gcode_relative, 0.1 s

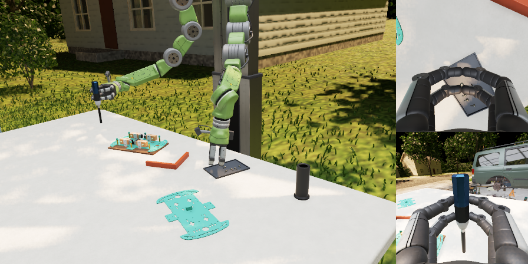R 592 -244 223, 85 53 -1, 53 -85 -2, 21, tips 18 -19 145, 18 18 144, -18 18 145, -18 -18 145. L 483 430 33, 11 -11 -99, -70 -72 0, 0, tips 18 6 129, 18 -6 129, -18 -7 129, -18 7 129. Base. Camera 1251 1223 550, -62 -71 -33, -74 67 -5

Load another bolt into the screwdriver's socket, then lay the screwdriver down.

T1 G91 G1 X0.0 Y0.0 Z0.0 A0.0 B0.0 C0.0 S6.1
T2 G91 G1 X0.0 Y0.1 Z1.6
